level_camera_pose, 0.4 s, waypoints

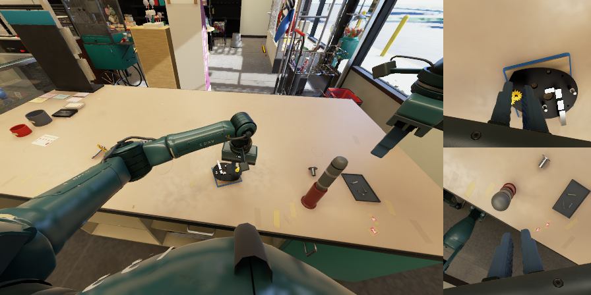R 337 230 237, 0 100 0, 79 0 61, 13. L 57 466 363, -1 100 3, -98 -1 19, 14. Base. Camera 506, 0 69 72, 100 0 0
R584557309500600500579500561013 L514617341499600503402499519014 B500500500

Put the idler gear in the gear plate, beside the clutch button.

L515617342499600501402499519000
